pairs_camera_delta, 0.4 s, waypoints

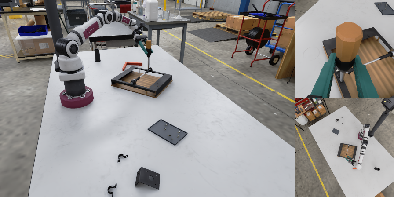R 6 -301 1274, 46 84 -28, -82 29 -49, 30. Camera 575, 1 -86 -52

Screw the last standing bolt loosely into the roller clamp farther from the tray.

position x=+0 y=+2 z=+1 grip=-30
